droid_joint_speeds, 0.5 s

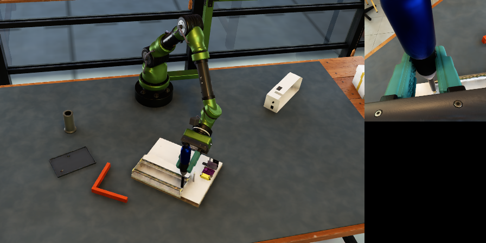R joints -26 35 -11 106 -109 53 -58, 552 -2 144, 70 -58 -42, -64 -77 0, 30. Camera 1477 -307 1243, -70 21 -68, 23 97 7

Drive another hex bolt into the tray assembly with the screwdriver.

[0.00, -0.02, 0.00, 0.00, 0.02, 0.00, -0.03, 0.79]
